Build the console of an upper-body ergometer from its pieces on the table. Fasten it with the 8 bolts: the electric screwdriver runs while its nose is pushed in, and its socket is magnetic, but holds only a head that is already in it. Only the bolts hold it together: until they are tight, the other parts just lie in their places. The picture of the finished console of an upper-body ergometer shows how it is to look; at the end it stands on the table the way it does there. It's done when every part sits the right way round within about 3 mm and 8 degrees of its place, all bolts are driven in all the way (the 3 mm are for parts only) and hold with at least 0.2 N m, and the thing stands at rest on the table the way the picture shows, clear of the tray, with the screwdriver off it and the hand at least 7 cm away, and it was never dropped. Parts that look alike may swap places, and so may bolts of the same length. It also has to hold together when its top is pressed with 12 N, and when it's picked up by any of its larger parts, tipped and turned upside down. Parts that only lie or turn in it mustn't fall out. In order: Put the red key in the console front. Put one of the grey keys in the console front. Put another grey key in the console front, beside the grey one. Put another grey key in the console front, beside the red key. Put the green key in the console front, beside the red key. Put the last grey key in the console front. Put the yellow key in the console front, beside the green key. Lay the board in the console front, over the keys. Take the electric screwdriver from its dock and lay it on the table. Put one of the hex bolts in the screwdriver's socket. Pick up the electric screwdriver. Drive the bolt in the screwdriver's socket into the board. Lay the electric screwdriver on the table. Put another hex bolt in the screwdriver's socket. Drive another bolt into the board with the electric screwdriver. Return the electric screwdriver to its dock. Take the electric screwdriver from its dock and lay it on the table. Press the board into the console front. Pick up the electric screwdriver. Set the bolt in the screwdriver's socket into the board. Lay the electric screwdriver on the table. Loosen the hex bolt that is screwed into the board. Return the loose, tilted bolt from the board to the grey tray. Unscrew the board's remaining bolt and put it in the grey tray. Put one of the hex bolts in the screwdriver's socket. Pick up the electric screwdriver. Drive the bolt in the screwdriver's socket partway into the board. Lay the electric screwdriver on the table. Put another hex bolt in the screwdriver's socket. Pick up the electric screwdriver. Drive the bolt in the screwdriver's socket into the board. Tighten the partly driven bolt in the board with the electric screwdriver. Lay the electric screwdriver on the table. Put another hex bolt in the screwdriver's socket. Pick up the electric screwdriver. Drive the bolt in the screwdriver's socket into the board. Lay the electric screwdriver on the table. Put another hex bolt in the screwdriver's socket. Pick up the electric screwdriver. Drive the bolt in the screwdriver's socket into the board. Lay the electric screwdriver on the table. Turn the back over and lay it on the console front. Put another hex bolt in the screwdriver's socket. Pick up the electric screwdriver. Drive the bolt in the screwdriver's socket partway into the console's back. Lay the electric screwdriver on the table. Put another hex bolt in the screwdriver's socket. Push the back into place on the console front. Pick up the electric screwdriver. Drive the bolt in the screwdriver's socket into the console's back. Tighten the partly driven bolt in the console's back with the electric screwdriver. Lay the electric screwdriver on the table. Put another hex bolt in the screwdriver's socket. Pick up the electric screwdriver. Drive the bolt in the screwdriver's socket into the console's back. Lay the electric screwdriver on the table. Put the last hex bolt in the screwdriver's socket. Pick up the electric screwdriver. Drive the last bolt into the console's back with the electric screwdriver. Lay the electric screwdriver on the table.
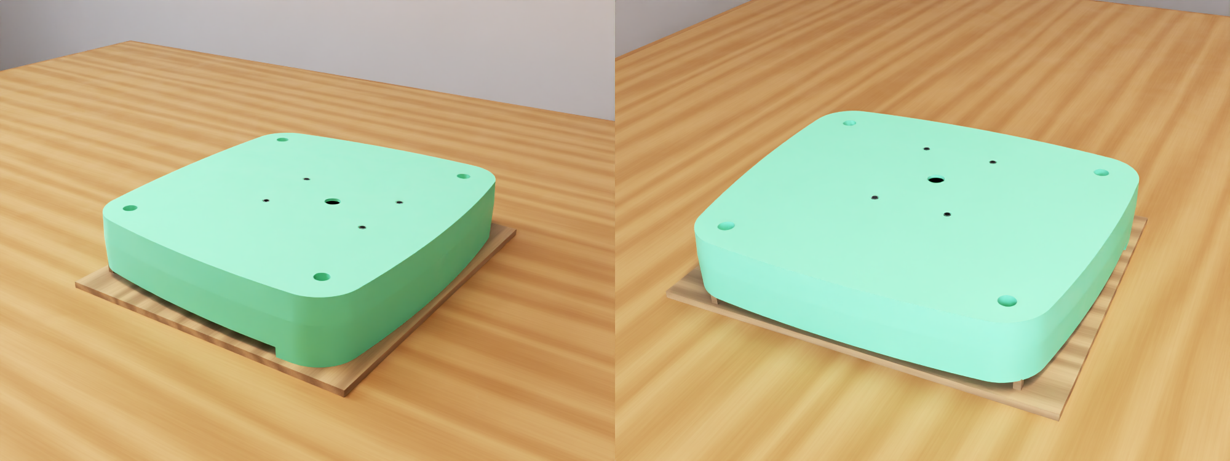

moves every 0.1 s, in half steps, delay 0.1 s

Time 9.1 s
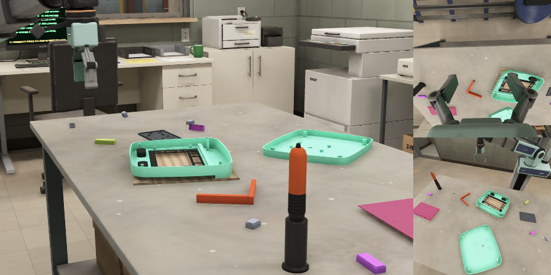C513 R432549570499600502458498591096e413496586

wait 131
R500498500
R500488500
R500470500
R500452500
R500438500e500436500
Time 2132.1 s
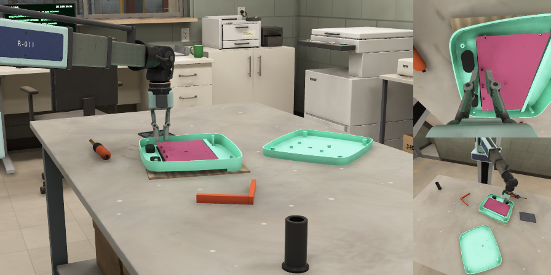C513 R463603680501600501598499522014e451540660

R499518503
R498520501
R498516501
hold
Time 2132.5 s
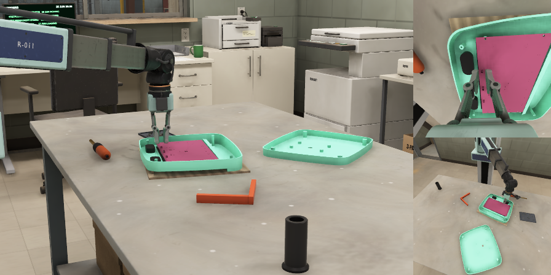C513 R462606680501600501598499522014e450542660

hold
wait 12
R500504500
R499510498
R499512498
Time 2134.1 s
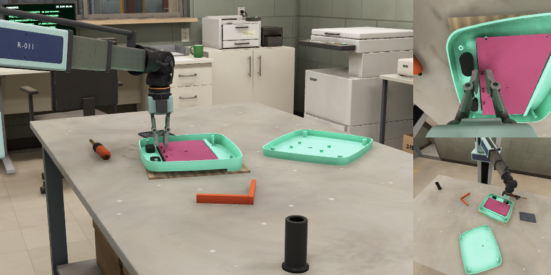C513 R462607680501600501598499522014e450543660

R500512500
hold
hold
hold
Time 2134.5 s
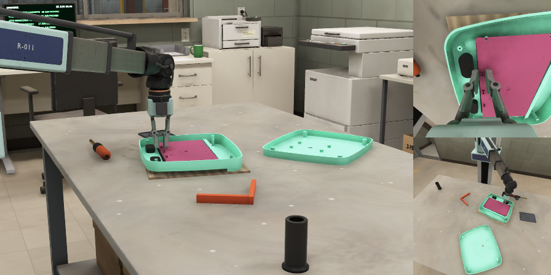C513 R462609680501600501598499522014e450545660

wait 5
R500502500500500500486
hold
hold
hold
hold
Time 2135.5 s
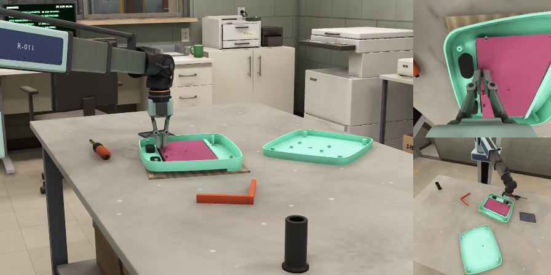C513 R462609680501600501598498522005e450545660

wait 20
R498500501
hold
R500498500
hold
hold
hold
R499498498
hold
hold
R500498500
hold
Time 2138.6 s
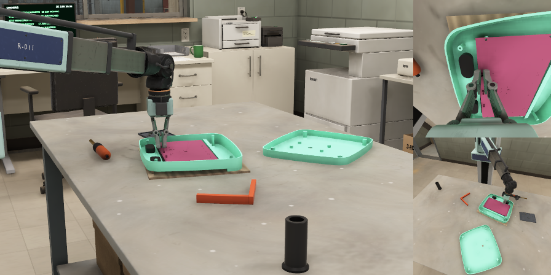C513 R462609680501600501598499522005e450545660

hold
hold
hold
hold
hold
hold
hold
hold
hold
hold
hold
hold
hold
hold
hold
hold
hold
hold
hold
hold
hold
hold
R500498500
R500496500
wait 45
R500498500500502500500
hold
hold
R499498498500502500500
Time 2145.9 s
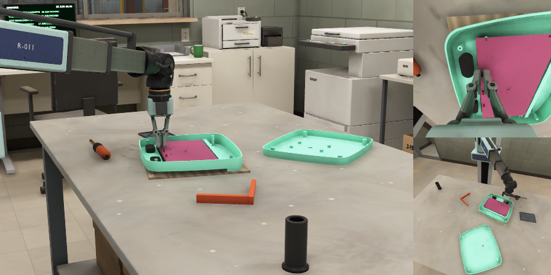C513 R462608680501600501598499521005e450544660

hold
hold
R500500500500502500500
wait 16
R500502500
hold
R500504500
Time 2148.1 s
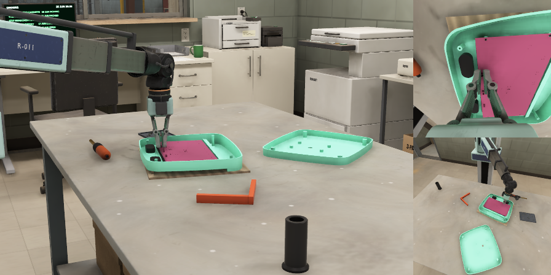C513 R462608680501600501598499520005e450545660

hold
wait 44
R500498500
R498498501500502500500
hold
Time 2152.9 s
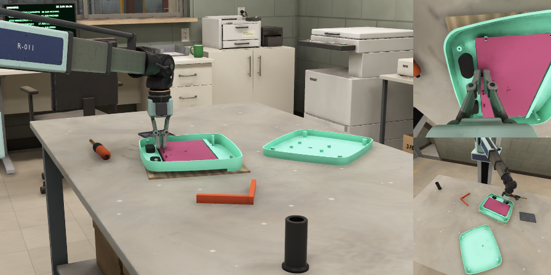C513 R462609680501600501598499520005e450545660

hold
hold
R500500500
hold
hold
R500500500
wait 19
R500498500
hold
hold
hold
R503500501
hold
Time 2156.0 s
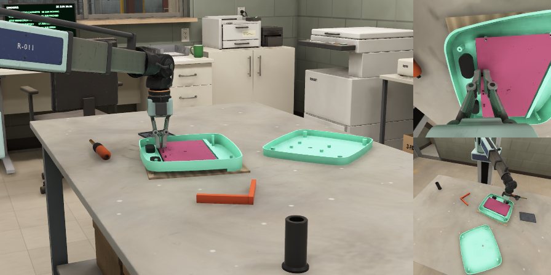C513 R462609680501600501598499520005e450545660

hold
R500500500
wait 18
R500500500500498500500
R497498499
hold
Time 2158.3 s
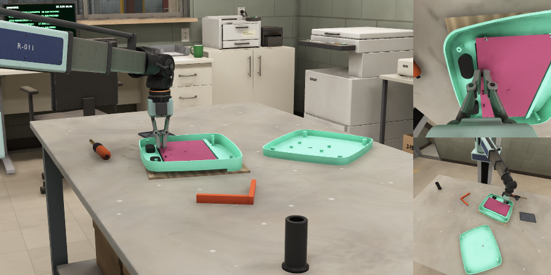C513 R462609680501600501598499520005e450545660

R497498499500498500500
hold
R500500500
R500502500
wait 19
R500500500
R501498502
hold
hold
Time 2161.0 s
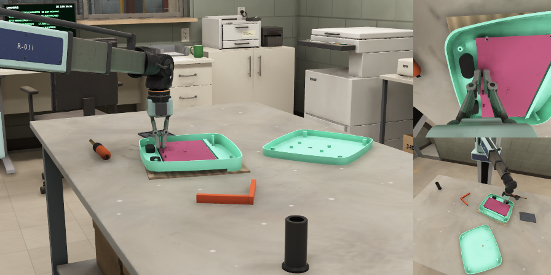C513 R462609680501600501598499521005e450545660

hold
R500500500
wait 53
R500500500500498500500
hold
hold
R500500500500498500500
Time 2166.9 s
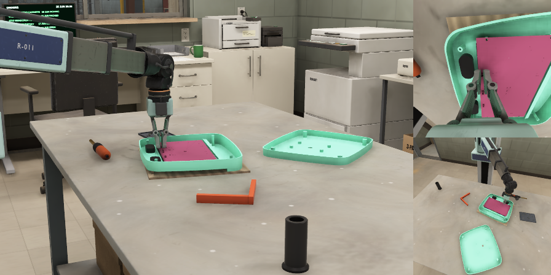C513 R462609680501600501598499521005e450545660

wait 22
R500500500500498500500
hold
hold
hold
hold
hold
hold
hold
hold
hold
hold
hold
hold
hold
hold
hold
hold
hold
hold
hold
hold
hold
R500500500500500500514
R500500500500500500504
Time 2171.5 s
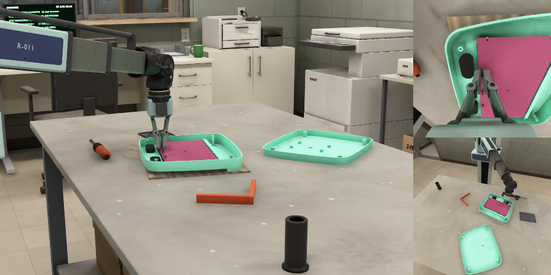C513 R462609680501600501597499523005e450545660

hold
hold
hold
hold
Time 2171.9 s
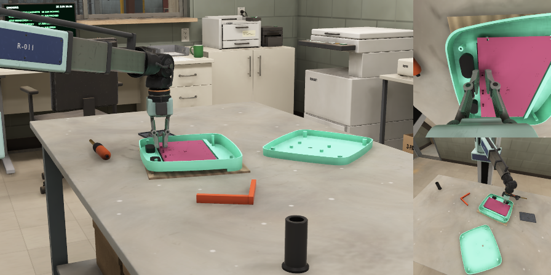C513 R462609680501600501597499522009e450545660

hold
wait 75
R500498500
R500484500
R500468500500498500500
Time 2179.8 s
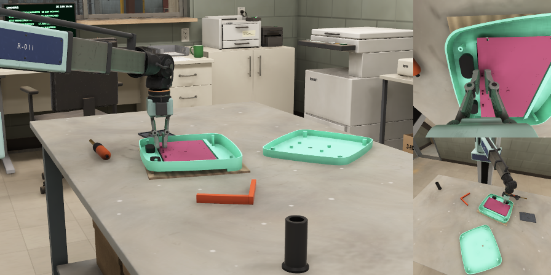C513 R462609680501600501597499523010e450545660

R498458507500490500500
R497460514501478502500
R495474526501460502500
R494490534501444504500
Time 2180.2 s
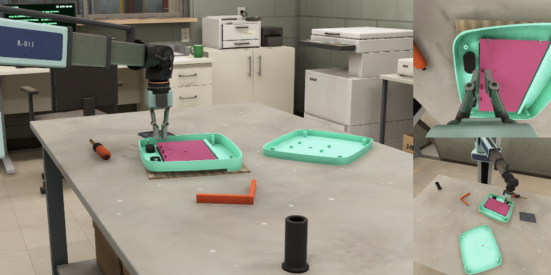C513 R462602681501600501595499530010e450540661

R493498542501434504500
R491502544501430504500
R490500545501430504500
R490502545501430504500
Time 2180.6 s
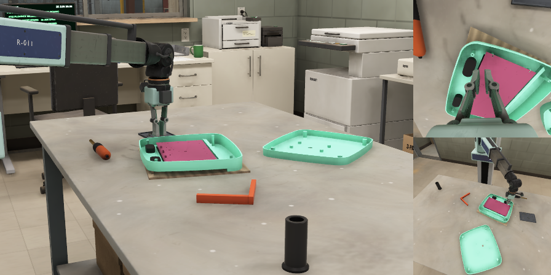C513 R460602688498600502577500564010e450539666

R490502545503428503500
R490502545503428503500
R490502545505428502500
R491504544505430502500
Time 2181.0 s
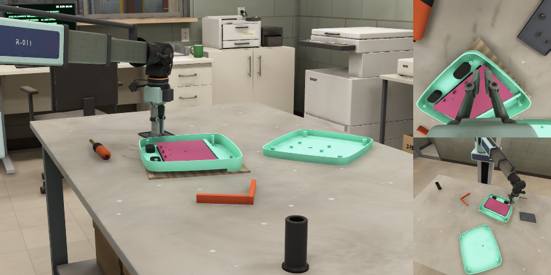C513 R458602695495600503543499590010e450539674

R491504544505430502500
R491502544505430502500
R490502547504428500500
R490502547504428500500
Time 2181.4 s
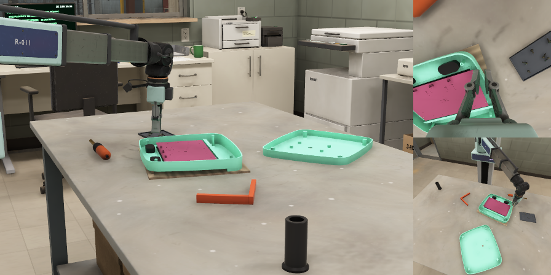C513 R457602702493600504502496600010e450540680

R490504547505430502500
R491504544505430502500
R490504545507430502500
R490504545507428502500
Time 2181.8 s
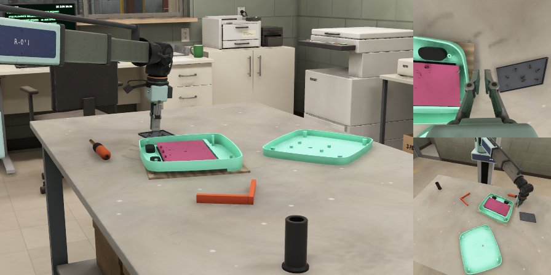C513 R456603710490599504460492592010e450540688

R488502546507428502500
R488502546507430502500
R488502546509430501500
R490502545509430501500
